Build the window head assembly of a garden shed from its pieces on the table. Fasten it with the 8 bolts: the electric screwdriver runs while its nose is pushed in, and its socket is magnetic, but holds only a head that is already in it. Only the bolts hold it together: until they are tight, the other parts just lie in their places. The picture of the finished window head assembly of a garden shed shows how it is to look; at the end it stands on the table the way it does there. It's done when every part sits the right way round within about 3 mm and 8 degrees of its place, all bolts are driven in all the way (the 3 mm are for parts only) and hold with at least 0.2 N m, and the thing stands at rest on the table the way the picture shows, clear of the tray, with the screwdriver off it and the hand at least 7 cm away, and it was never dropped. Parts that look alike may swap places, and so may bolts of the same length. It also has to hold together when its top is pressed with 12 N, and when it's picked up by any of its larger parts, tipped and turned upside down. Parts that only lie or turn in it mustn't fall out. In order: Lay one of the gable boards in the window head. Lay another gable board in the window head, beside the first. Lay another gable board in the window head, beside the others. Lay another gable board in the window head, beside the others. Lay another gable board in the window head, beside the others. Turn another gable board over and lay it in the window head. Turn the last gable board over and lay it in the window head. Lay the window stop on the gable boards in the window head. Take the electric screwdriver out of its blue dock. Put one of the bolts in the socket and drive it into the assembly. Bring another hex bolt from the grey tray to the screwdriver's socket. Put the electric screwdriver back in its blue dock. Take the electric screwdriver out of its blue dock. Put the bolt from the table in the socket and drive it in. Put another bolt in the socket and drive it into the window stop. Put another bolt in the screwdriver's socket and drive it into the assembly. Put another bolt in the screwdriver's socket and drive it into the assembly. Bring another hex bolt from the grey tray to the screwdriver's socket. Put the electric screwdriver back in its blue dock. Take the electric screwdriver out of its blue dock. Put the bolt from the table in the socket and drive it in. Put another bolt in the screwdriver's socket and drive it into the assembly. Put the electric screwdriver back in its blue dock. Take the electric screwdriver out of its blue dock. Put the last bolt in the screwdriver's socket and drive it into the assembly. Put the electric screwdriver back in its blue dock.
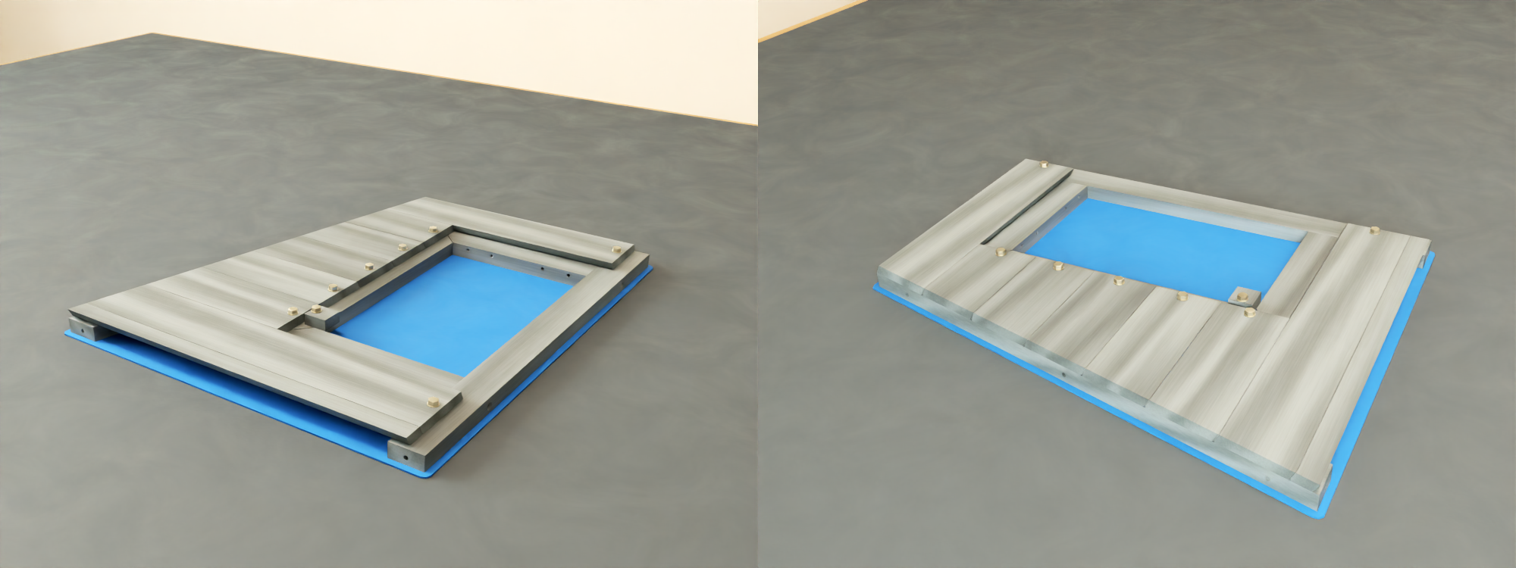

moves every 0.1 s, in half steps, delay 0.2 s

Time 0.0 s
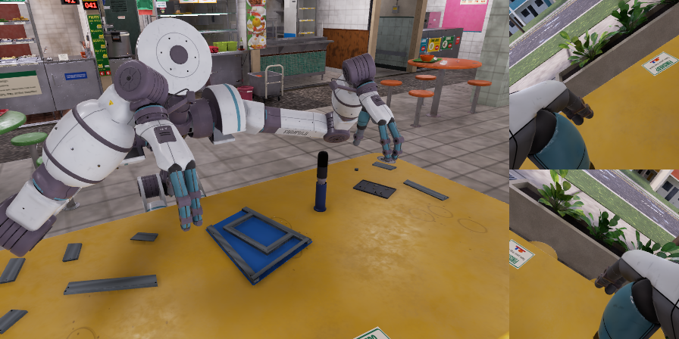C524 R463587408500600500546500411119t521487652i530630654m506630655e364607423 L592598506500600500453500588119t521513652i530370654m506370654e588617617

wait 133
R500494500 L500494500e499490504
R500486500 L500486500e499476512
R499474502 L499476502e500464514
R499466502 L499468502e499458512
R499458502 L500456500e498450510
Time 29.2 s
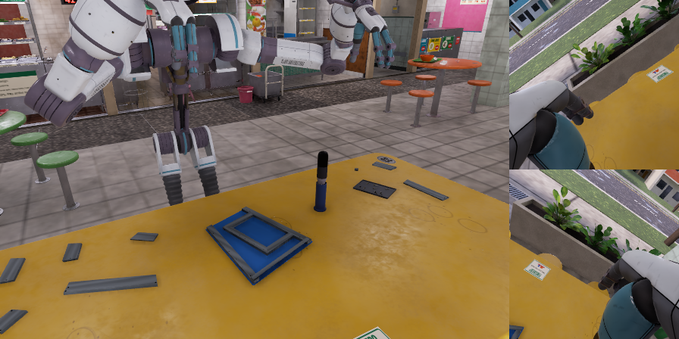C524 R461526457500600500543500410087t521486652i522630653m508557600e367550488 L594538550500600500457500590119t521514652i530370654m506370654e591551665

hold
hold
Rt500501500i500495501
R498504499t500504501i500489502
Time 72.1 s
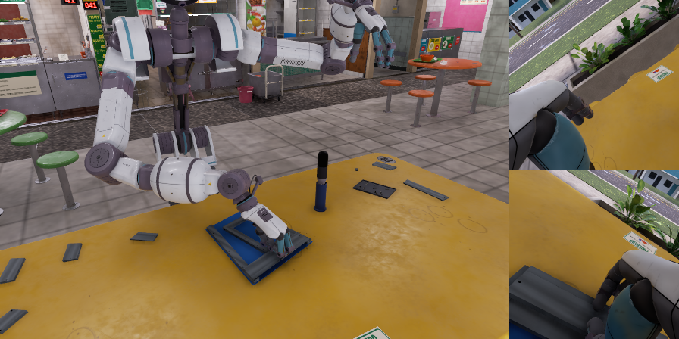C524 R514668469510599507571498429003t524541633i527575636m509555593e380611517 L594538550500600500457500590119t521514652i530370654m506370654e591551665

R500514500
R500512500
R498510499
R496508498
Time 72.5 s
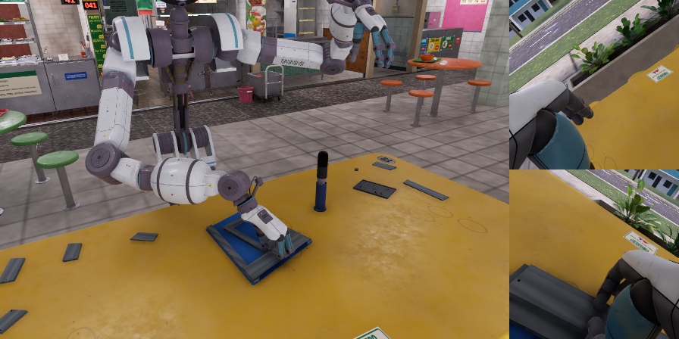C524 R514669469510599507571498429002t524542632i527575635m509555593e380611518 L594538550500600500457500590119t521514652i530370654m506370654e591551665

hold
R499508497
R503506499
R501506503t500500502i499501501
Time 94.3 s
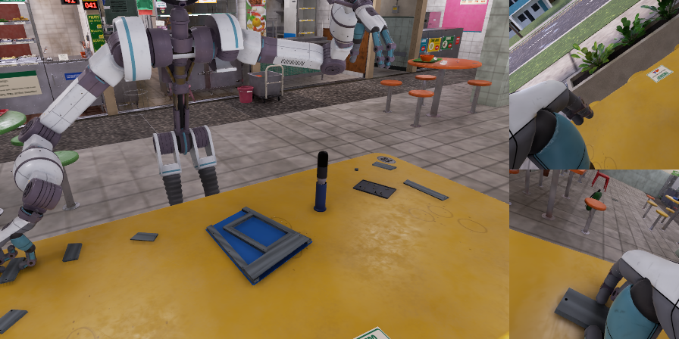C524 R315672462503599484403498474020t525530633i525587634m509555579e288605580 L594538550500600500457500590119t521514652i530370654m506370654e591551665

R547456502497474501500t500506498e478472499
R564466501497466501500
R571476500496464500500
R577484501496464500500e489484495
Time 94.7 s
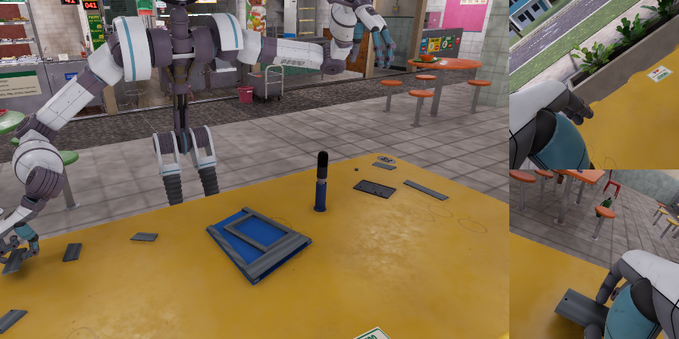C524 R323662462504598483409497460020t525531633i525587635m509555579e284600580 L594538550500600500457500590119t521514652i530370654m506370654e591551665

R583486502496464500500
R590486502496466500500e498492486
R592490506496468498500
R595490505496468498500
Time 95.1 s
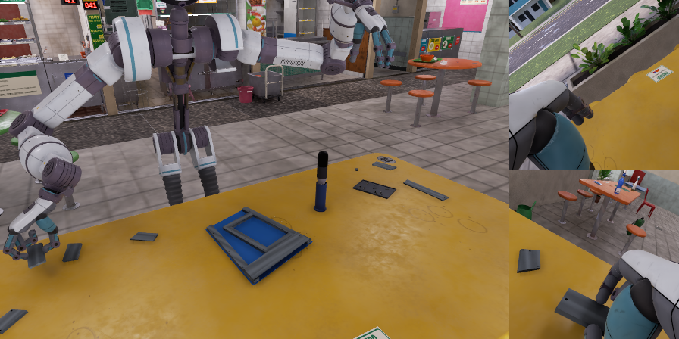C524 R341659462508598481422494437020t525531633i525587635m509555579e283598578 L594538550500600500457500590119t521514652i530370654m506370654e591551665

R598490504496468498500e512506475
R599490505497470501500
R602490504496470498500
R603490502496470498500e528518473
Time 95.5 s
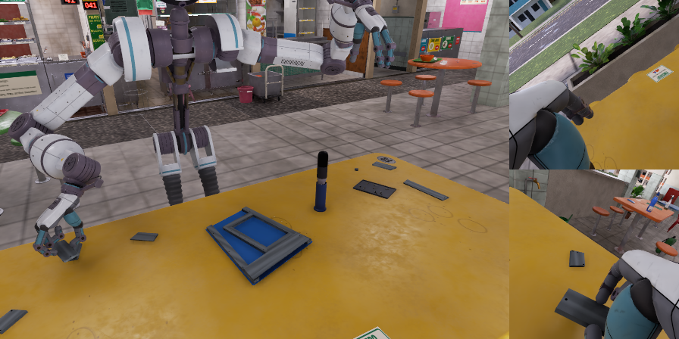C524 R362657464511598481439492421020t525531633i525587635m509555579e286600572 L594538550500600500457500590119t521514652i530370654m506370654e591552665

R601494501496472498500
R604494500496472498500
R604500505498472499500e540528468
R607496504498472499500
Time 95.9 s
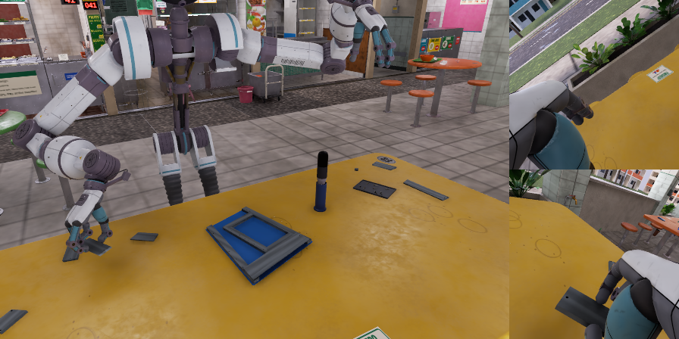C524 R385655464515597482457490410020t525531632i525587635m509555579e294606566 L594538550500600500457500590119t521514652i530370654m506370654e591551665

R607496502496472498500
R605498503496472498500e548528469
R600498503496472498500
R600498503496472498500
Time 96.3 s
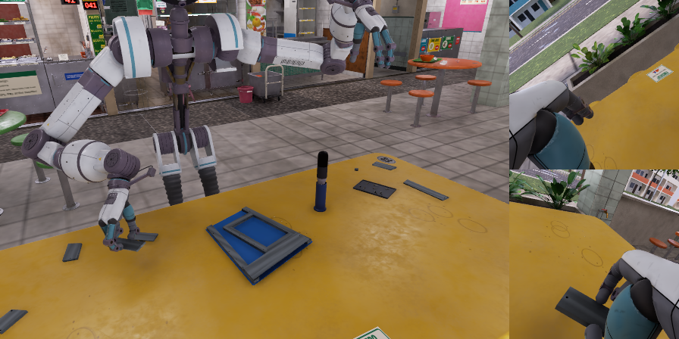C524 R408654465518597483477488404020t525531632i525587635m509555579e304612559 L594538550500600500457500590119t521514652i530370654m506370654e591551665

R601500501498472499500e553522467
R603500502498472499500
R605500503496472498500e558518466
R605502503496472500500
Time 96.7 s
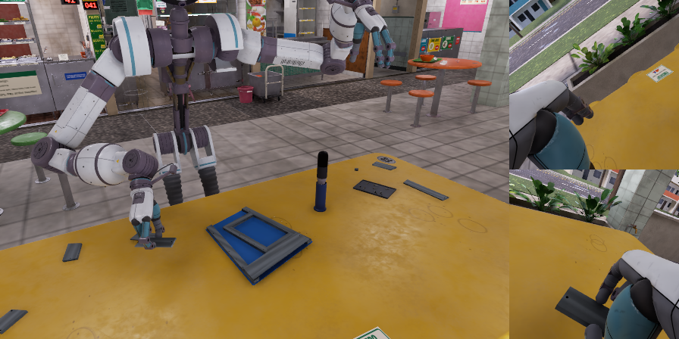C524 R431654465521597485497486401020t525531632i525587635m509555579e316618552 L594538550500600500457500590119t521514652i530370654m506370654e591551665

R601502501496472500500
R598502502496470498500e554508466
R596504503498470499500
R594506502498468499500t500505499
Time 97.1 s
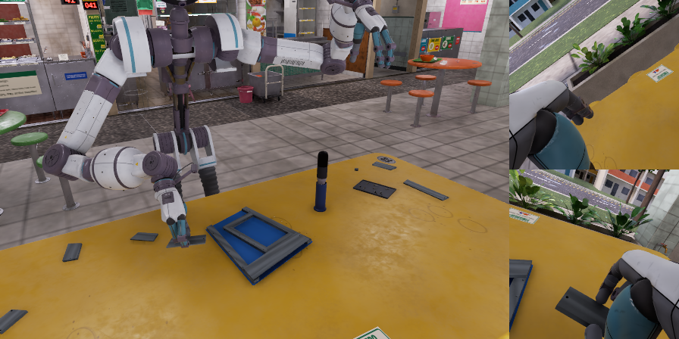C524 R453654466523596487519483403020t525531632i525587635m509555579e329621544 L594538550500600500457500590119t521514652i530370654m506370654e591551665

R594506502496468498500e548496463
R590508501496468498500
R588510502496466498500
R581514501496464498500
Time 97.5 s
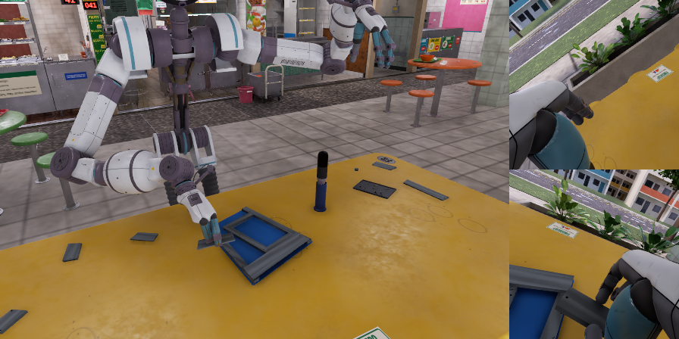C524 R474655467525596491541481411020t525531633i525587635m509555579e341620536 L594538550500600500457500590119t521514652i530370654m506370654e591551665

R574514502496464498500
R564520499498466499500
R556530498498468499500
R537536497498478499500
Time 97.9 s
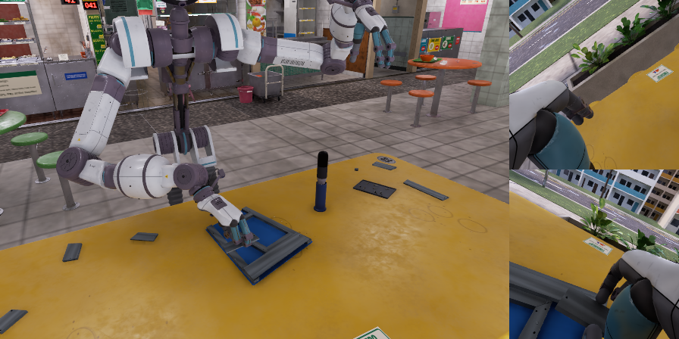C524 R492660467526596495565479427020t525531633i525587635m509555579e350617528 L594538550500600500457500590119t521514652i530370654m506370654e591551665

R514540498
R500532500
R496518498e497502501
R498506499
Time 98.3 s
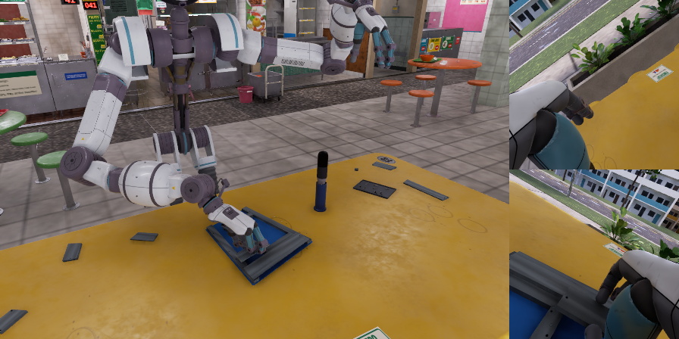C524 R495666467527596497570478432020t525531633i525587635m509555579e354617526 L594538550500600500457500590119t521514652i530370654m506370654e591551665

hold
hold
hold
hold
hold
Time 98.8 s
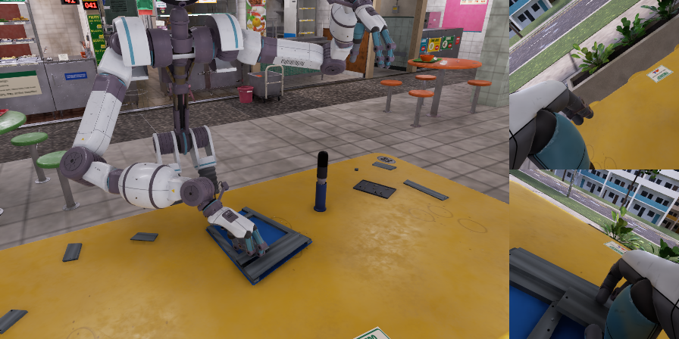C524 R495667467527596497570478432020t525531633i525587635m509555579e354617526 L594538550500600500457500590119t521514652i530370654m506370654e591551665

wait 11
R501502498
R503504499500494500500
R504508497500490500500
R502510496500490500500
R501512498500492500500
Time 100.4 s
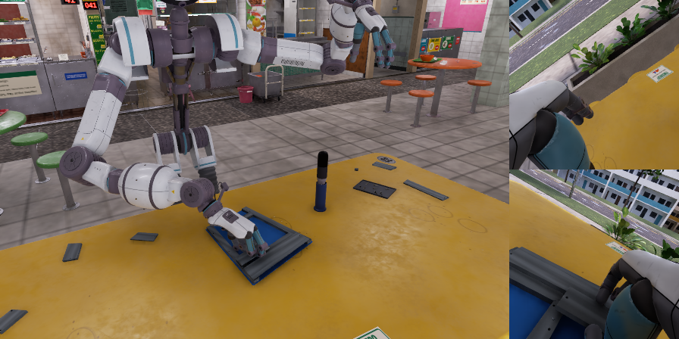C524 R496668467527596498573478435020t525531633i525587635m509555579e354615525 L594538550500600500457500590119t521514652i530370654m506370654e591551665

R501506498
R500506500
hold
hold
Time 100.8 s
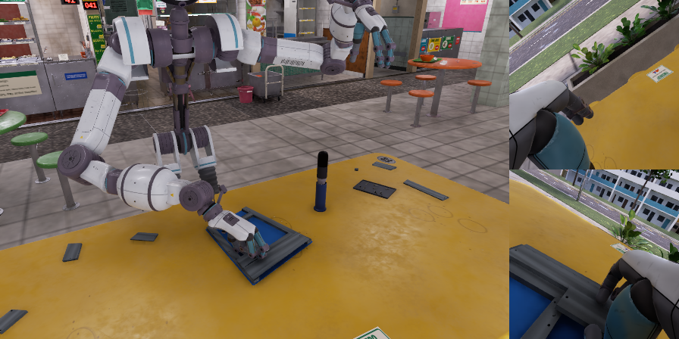C524 R496669467527596498575478437020t525531633i525587635m509555579e354614523 L594538550500600500457500590119t521514652i530370654m506370654e591551665

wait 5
Rt500503499i501496498
Rt500501500i500499500
Rt500499500i500501500
hold
Rt500498500i500501500
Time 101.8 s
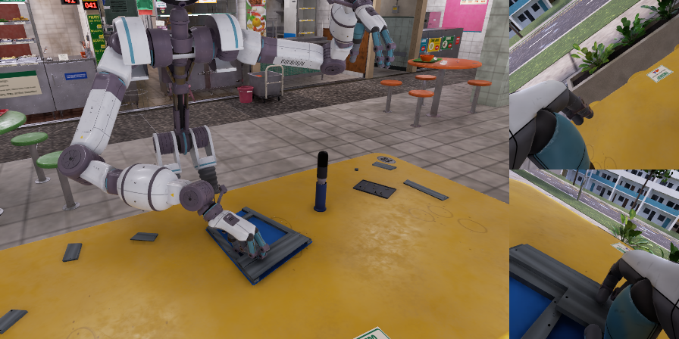C524 R496669467527596499575478437020t525531633i525587635m509555579e354614523 L594538550500600500457500590119t521514652i530370654m506370654e591551665

Ri500502500
Rt500494501i500504500
Rt500493501
Rt499493501
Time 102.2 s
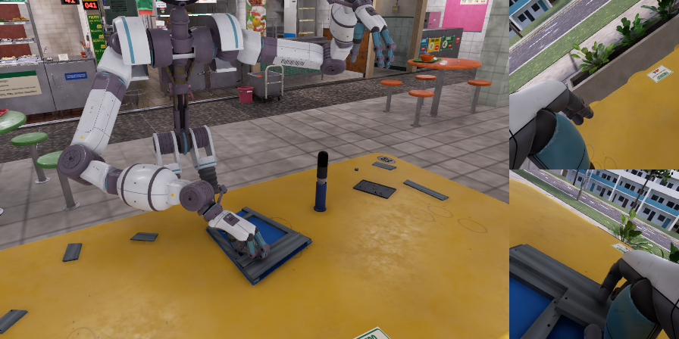C524 R496669467527596499575478437022t525530633i525589635m509555579e354614523 L594538550500600500457500590119t521514652i530370654m506370654e591551665

Rt499494500
R498502499501502503500
R499496497507506512500t498495500
R502490496513510519500
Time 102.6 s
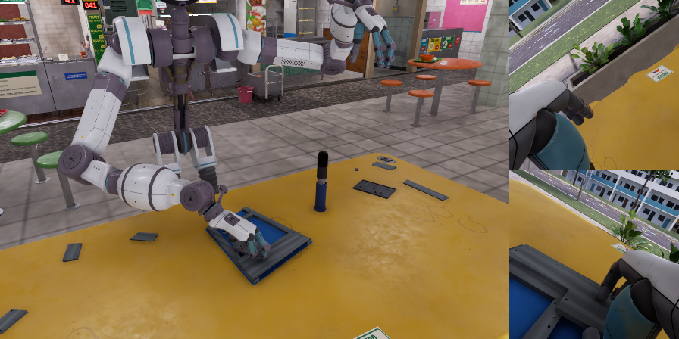C524 R496669467527596499575479437027t526526633i525592635m509555579e355614523 L594538550500600500457500590119t521514652i530370654m506370654e591551665

R504488497513512524500t499500500m500499502
R505494498512510521500t499504501i499497500m500499514
R504496497507506512500t500507500i500495500
R502498496
